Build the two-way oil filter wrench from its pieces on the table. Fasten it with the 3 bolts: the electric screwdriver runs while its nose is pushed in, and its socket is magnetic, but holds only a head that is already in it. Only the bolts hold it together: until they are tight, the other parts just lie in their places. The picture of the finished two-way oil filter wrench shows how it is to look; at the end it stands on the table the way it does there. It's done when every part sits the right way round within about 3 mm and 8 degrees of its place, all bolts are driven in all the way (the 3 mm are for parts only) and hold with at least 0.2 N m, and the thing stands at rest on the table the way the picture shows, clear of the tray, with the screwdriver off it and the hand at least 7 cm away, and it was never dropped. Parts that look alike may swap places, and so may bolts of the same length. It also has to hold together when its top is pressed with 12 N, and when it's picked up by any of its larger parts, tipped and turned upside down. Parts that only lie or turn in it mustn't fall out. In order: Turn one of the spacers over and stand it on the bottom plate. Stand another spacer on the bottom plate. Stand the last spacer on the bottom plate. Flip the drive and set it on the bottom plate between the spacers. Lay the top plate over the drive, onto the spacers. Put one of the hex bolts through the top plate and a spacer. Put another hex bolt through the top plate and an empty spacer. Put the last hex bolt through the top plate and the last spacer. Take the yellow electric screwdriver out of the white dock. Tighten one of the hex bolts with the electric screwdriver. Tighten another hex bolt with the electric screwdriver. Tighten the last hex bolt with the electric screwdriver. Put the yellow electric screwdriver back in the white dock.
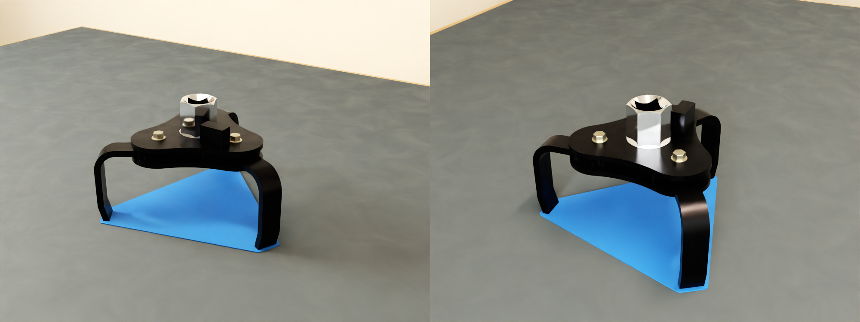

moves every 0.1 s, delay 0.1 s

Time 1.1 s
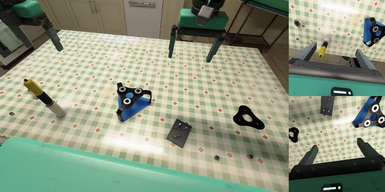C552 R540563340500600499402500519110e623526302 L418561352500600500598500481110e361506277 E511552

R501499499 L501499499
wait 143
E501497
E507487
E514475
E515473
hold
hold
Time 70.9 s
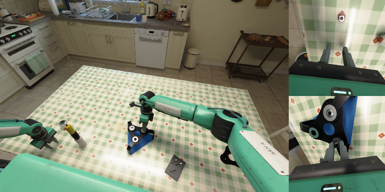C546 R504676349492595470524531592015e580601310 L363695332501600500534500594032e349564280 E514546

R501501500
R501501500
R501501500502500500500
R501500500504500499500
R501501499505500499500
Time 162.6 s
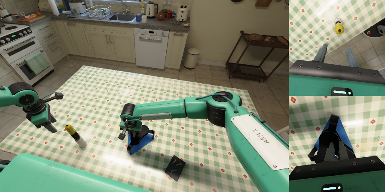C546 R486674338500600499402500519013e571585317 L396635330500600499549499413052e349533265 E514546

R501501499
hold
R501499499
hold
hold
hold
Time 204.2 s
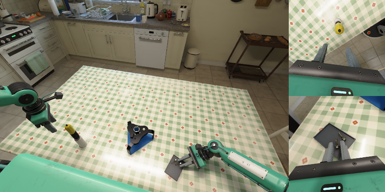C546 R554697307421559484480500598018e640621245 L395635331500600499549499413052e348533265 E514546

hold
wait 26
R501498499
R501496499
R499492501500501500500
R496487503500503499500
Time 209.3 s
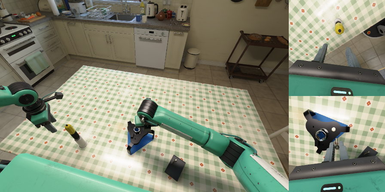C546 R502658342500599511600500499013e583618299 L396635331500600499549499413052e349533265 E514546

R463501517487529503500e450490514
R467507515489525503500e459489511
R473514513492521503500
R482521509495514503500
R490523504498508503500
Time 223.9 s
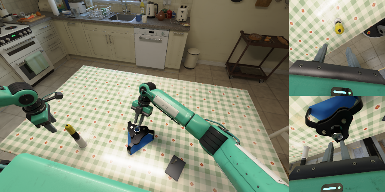C546 R497659345473588461583500444019e578618300 L396635330500600499549499413052e349533265 E514546

R544506469499509500500
R542510469499509501500
R541514469499508501500
R541518470499508501500e539517463
R540522471499508500500
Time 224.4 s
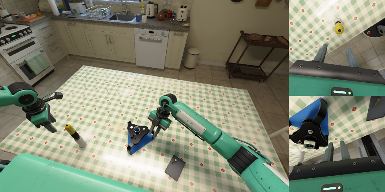C546 R519665330466587465573501432019e602628283 L395635331500600499549499413052e348533265 E514546

R539525472499508500500
R537527473499508501500
R536530474499508501500
R534531475500508500500
R532530476500508500500
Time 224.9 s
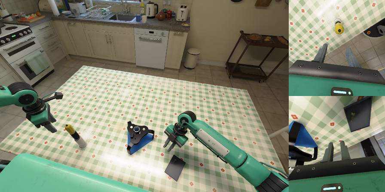C546 R538680317461587469562500422019e619632262 L395635331500600499549499413052e348533265 E514546

R527527479500506501500
R522525484500505501500
R514520490500504500500
R509515494
R504509496
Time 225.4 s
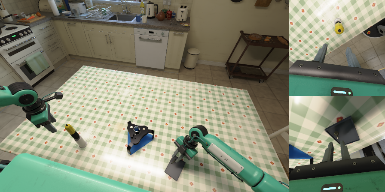C546 R547691310458586473555500417019e625633251 L395635331500600499549499413052e348533265 E514546

R502505498
R501502499
hold
hold
hold
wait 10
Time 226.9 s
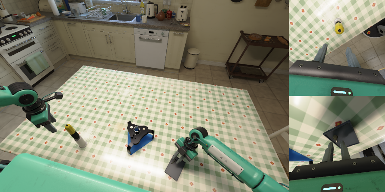C546 R548693310458586473555500417019e625634250 L395635331500600499549499413052e348533265 E514546

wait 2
R501500499
R501503500
R501506500
R501509500
R501509500
R501508500
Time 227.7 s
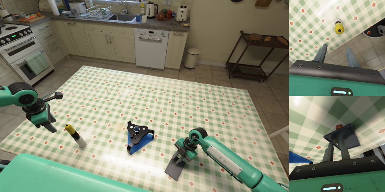C546 R548696310458586472555500417019e624634250 L395635331500600499549499413052e348533265 E514546

R501505500
R501503499
R500500499
hold
R500499499500500500481
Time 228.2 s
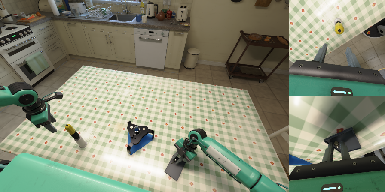C546 R548698310458586472555500417019e624635250 L395635331500600499549499413052e348533265 E514546

hold
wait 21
R501498499
R501496499
R499491500501498499500
R497485501502495498500
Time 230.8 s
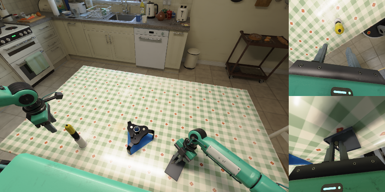C546 R548697310458587472555500417013e624634251 L395635331500600499549499413052e348533265 E514546

R493479502503490496500
R489476504505484494500
R485474506508478493500
R482473508511474492500
R479473510512472492500
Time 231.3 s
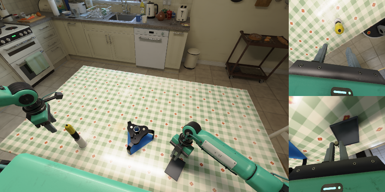C546 R542686313474593472576501435013e621631263 L395635331500600499549499413052e348533265 E514546

R478473511513471492500
R477474512514471494500
R476475512515471496500
R474476512515471498500
R473477512516471499500
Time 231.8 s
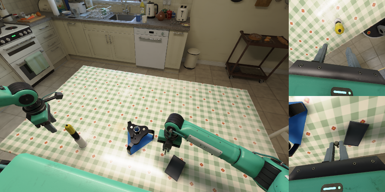C546 R530673319496599489598502482013e613624280 L395635331500600499549499413052e348533265 E514546

R471478513516471501500
R470480513515471502500
R468481514515471504500
R466482514515471506500
R464484513514471508500
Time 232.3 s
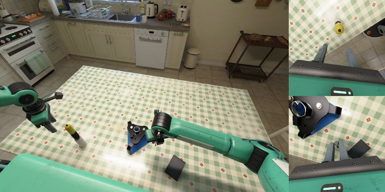C546 R515663327492599515594503535013e607617291 L395635331500600499549499413052e349533265 E514546

R463486512513471509500
R463490512512471510500
R464495511511471511500
R468504510509475511500
R474513508507481509500
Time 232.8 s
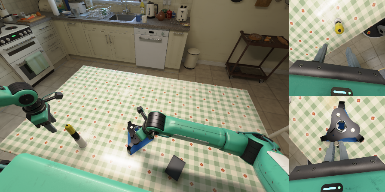C546 R495658333465590525563503577013e604615295 L395635331500600499549499413052e349533265 E514546

R482520504504487507500
R491524501502493504500
R498521500
R500514499
R501507499500500500500
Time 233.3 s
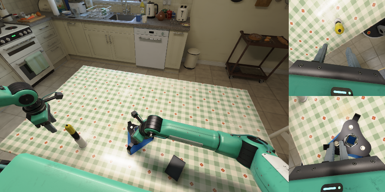C546 R489668336454586523550503587013e602619293 L395635331500600499549499413052e349533265 E514546

hold
hold
hold
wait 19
R501501499501500500500
R501503498503501499500
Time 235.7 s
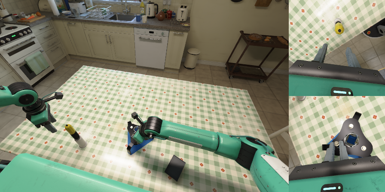C546 R489670336454586523549503587013e602619292 L395635331500600499549499413052e349533265 E514546

R502504498503501498500
R501504498
R501503499501500499500
R501502499
R501501499
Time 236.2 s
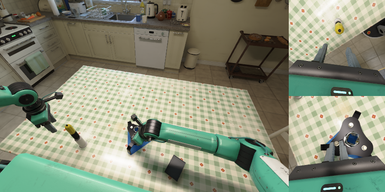C546 R489672335456586526550499587013e601620292 L395635331500600499549499413052e349533265 E514546

R500501499
R499501500
hold
R499501500501500502500
R500501500503500506500
R501501499505500510500
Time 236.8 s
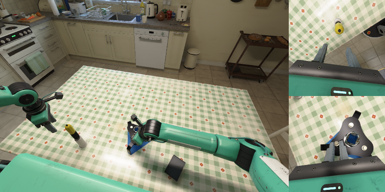C546 R489672336454584527550500586013e602621291 L395635331500600499549499413052e348533265 E514546

R502501498507500512500
R502501498508500513500
R502501498508500514500
R502500498508500514500
R502501498507500512500
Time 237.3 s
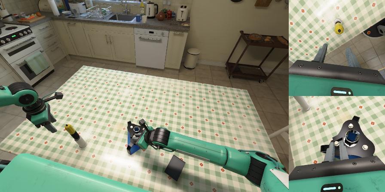C546 R490673335436567537550500586013e610628278 L395635331500600499549499413052e348533265 E514546

R502501498505500508500
R501501499503500504500
hold
hold
hold
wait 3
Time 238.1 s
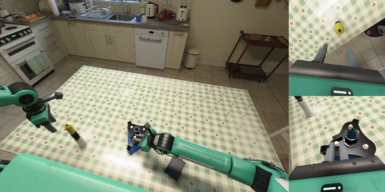C546 R490673335432561540551500586013e612630274 L395635331500600499549499413052e348533265 E514546

R501499499
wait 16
R501501499
R501502499
R501503499
R500502499
R501502499
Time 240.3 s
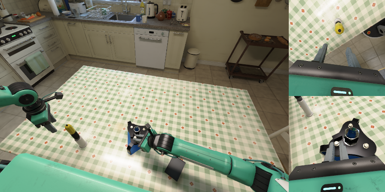C546 R490675335432561540550500586013e612631273 L395635331500600499549499413052e348533265 E514546

R501501499500500500514
R501500499500500500506
hold
hold
hold
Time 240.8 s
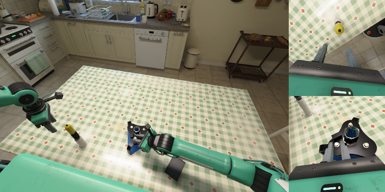C546 R490675335432561540551500586019e612631273 L395635331500600499549499413052e348533265 E514546

hold
hold
hold
hold
hold
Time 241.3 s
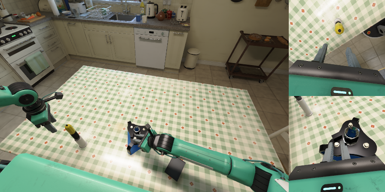C546 R490675335432561540551500586019e612631273 L395635331500600499549499413052e348533265 E514546

hold
hold
hold
hold
hold
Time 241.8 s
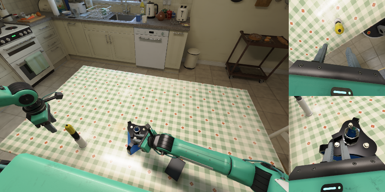C546 R490675335432561540551500586019e612631273 L395635331500600499549499413052e348533265 E514546

hold
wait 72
R501498499 L502501499501501500500
R501495498 L505504501
R502489497 L510511504500502500500
R503482497e506492505 L515519508500503500500
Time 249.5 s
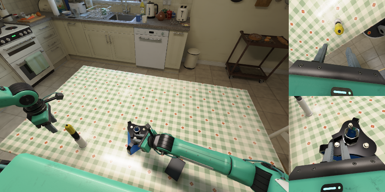C546 R491674334432561540550500586019e612630273 L397636331500600500548500412052e348536267 E514546

R505475498 L517525509500503500500
R506469498 L517528508500503500500
R511469497498500497500 L514527505500503500500
R520473498496500493500 L510525503
R533482498492500487500e519465521 L506523501
